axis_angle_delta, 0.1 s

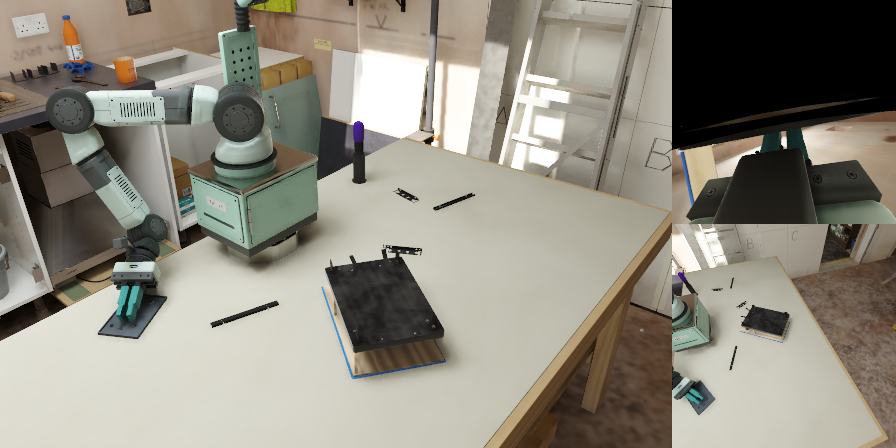R 16 -422 27, 58 -71 -40, 77 63 0, 12. Camera 1074 -875 838, -59 64 -50, 75 66 -3

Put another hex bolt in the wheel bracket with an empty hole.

position: 0.0 0.0 -0.3; gripper: 1.1
